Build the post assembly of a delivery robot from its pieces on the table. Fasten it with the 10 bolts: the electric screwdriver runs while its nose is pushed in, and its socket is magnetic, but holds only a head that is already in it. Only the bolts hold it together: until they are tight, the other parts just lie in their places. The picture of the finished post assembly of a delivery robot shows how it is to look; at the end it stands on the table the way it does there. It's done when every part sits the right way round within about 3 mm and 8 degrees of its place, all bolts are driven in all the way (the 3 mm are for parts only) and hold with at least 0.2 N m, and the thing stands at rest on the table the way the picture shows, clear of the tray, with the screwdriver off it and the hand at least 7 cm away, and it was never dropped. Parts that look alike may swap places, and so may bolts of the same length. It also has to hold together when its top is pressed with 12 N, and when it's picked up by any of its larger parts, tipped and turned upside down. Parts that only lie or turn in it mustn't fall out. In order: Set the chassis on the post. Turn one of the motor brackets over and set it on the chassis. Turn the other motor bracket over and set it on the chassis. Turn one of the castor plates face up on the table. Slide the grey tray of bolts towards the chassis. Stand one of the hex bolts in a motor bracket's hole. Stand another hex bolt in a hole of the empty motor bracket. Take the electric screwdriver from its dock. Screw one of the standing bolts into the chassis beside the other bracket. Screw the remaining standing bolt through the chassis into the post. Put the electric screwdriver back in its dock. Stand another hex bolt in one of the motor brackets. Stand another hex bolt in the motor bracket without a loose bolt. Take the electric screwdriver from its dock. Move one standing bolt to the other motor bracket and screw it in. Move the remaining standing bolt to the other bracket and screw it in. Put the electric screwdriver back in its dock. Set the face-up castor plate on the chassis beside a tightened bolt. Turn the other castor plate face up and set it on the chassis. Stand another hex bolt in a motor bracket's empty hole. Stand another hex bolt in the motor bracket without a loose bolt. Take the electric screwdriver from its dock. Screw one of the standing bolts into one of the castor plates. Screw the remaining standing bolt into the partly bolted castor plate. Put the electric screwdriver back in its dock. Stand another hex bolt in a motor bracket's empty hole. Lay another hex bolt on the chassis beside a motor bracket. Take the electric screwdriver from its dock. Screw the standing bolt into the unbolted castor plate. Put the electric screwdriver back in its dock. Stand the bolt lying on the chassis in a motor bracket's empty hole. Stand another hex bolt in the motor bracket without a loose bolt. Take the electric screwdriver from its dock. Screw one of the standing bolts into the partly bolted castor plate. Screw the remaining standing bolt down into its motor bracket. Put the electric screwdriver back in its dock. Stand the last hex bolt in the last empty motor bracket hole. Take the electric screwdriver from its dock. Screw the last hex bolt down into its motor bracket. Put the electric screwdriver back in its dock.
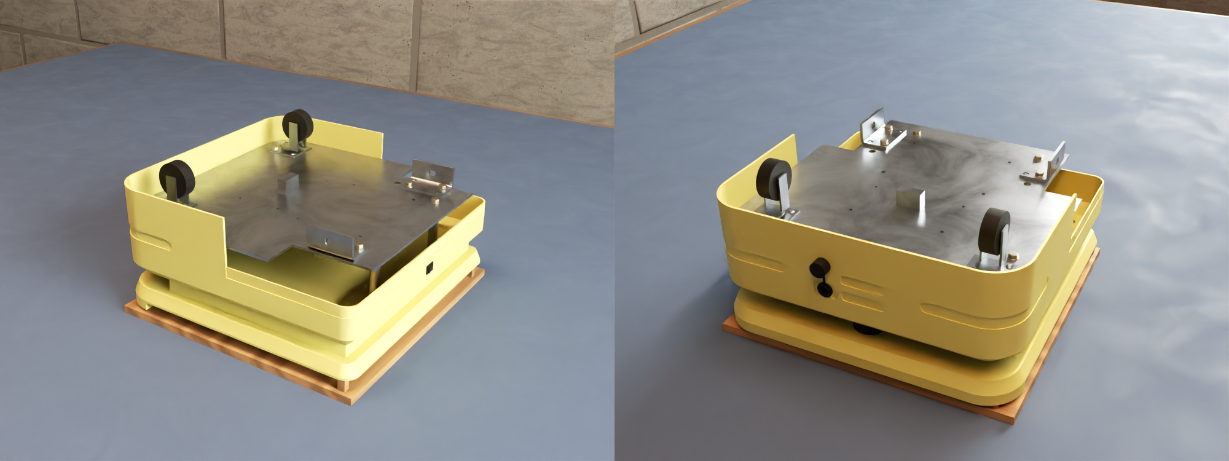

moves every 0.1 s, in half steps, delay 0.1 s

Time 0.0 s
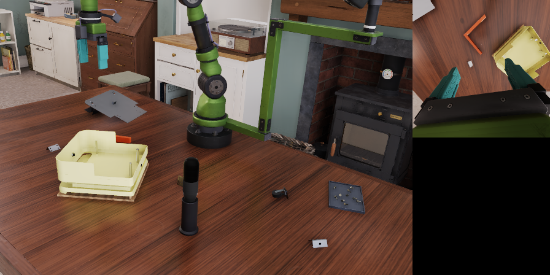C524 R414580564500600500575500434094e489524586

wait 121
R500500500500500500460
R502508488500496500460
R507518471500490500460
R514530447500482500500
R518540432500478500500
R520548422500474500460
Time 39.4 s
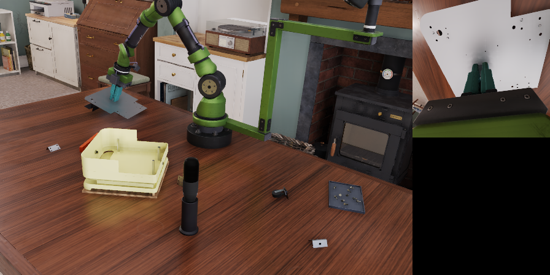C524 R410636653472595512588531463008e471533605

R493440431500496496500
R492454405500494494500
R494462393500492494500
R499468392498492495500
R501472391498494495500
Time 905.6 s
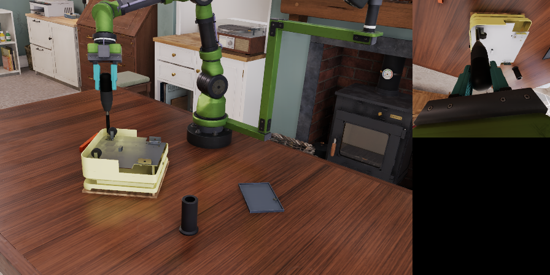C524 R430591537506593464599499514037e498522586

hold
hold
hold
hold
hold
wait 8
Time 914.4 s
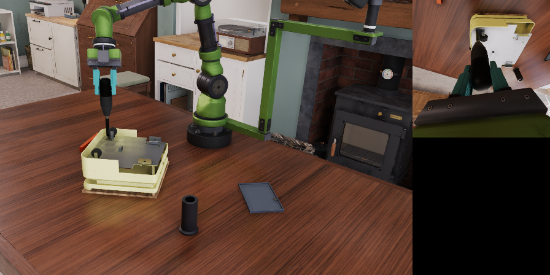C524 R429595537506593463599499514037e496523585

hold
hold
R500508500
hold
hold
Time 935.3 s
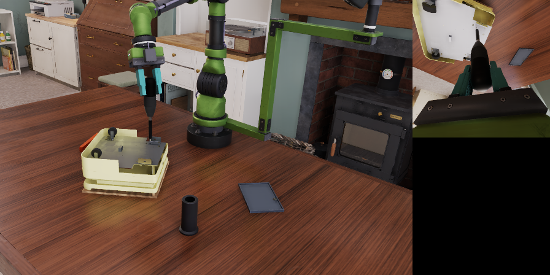C524 R465591528517593467590499543037e511521598

hold
hold
hold
hold
hold
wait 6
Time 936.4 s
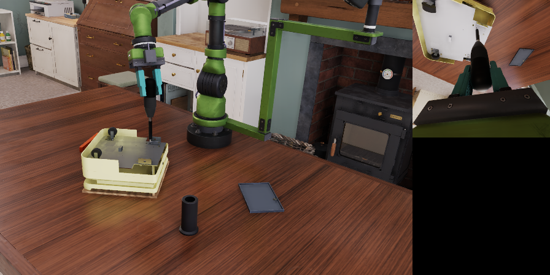C524 R465591527517593467590499543037e511521598

hold
hold
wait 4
R500502500
R498504499
R498508499
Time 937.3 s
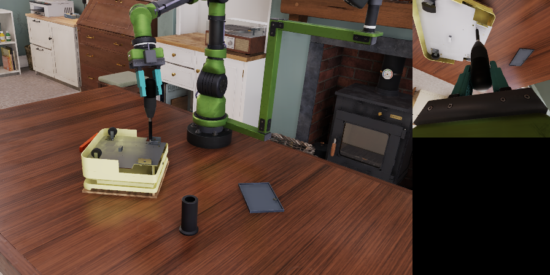C524 R465592527517593467590499543037e511521598

R500508500
R499506502
R499504504
R499504504
R499504502
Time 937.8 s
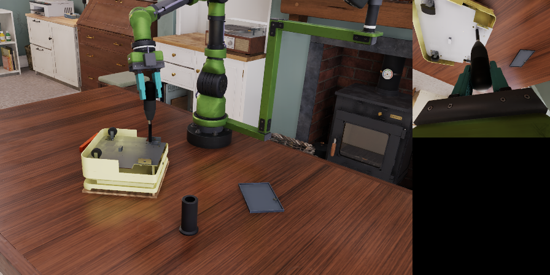C524 R465594528517593467590499543037e511521597

R499506502
R500498500
hold
hold
hold
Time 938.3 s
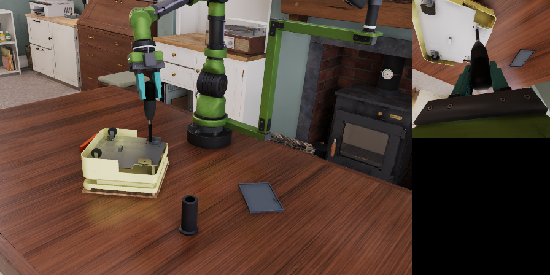C524 R465594528517593467590499543037e511521597

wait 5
R501500496
R505500493
hold
hold
R495500502
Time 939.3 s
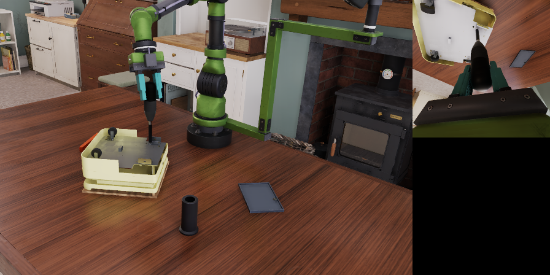C524 R465594527516593468590499543037e511521597

R492500503
R496500505
hold
R501500503
R501500498
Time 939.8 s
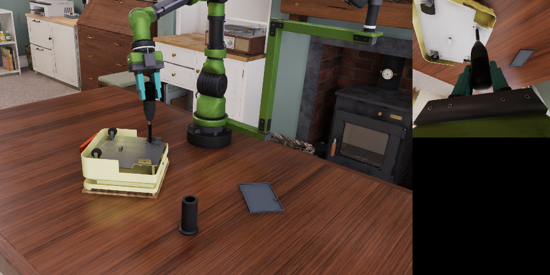C524 R464594528517593467590499543037e511521597

hold
R501500498
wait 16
R500502500
R500504500
R500508500
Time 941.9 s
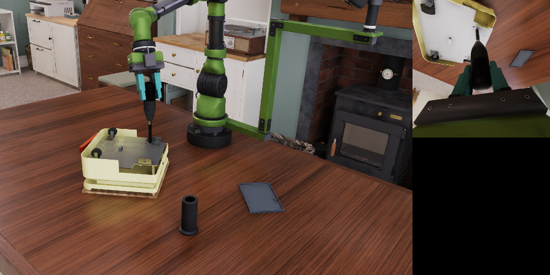C524 R465594527517593467590499543037e511521597

hold
R500506500
R500508500
hold
R500508500
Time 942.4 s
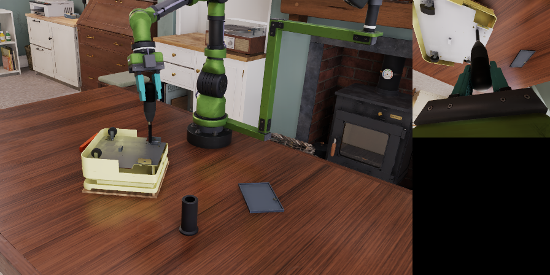C524 R465595527517593467590499543037e511521597

hold
R500508500
hold
R500508500
hold
